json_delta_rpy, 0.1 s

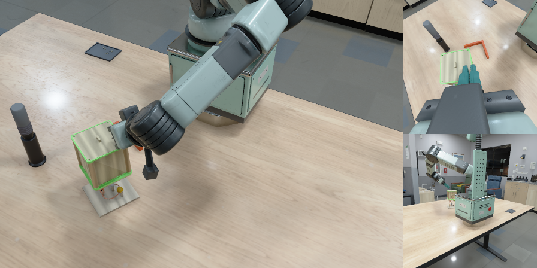R 433 -32 240, -35 -69 -64, -89 45 1, 6. Camera 950 440 893, -63 -34 -70, -48 88 1

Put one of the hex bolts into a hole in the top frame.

{"arm": {"position": {"x": -0.2, "y": -1.1, "z": -3.5}, "grip": 0.00}}
